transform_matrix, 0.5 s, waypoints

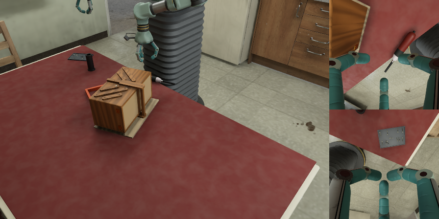R 453 -332 289, 9 -6 -99, -9 -99 5, 12, tips 0 -14 132, 12 7 132, -12 7 133. L 489 226 176, 6 10 -99, -27 -96 -11, 59, tips 0 37 139, 33 -19 139, -32 -19 139. Base. Camera 1380 1188 835, -58 -54 -61, -67 74 -1
right matrix: 0.993 -0.086 0.086 0.453 -0.081 -0.995 -0.060 -0.332 0.091 0.052 -0.994 0.289; gripper: 0.012; thumb: 0.000 -0.014 0.132; index: 0.012 0.007 0.132; middle: -0.012 0.007 0.133
left matrix: 0.962 -0.266 0.063 0.489 -0.272 -0.957 0.097 0.226 0.034 -0.110 -0.993 0.176; gripper: 0.059; thumb: 0.000 0.037 0.139; index: 0.033 -0.019 0.139; middle: -0.032 -0.019 0.139
base: 0.000 0.000 0.000

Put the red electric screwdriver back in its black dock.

right matrix: 0.993 -0.086 0.086 0.453 -0.081 -0.995 -0.060 -0.332 0.090 0.053 -0.995 0.289; middle: -0.012 0.008 0.133
left matrix: 0.602 -0.799 0.019 0.450 -0.798 -0.601 0.041 0.220 -0.021 -0.040 -0.999 0.159; thumb: 0.000 0.038 0.139; middle: -0.032 -0.018 0.139
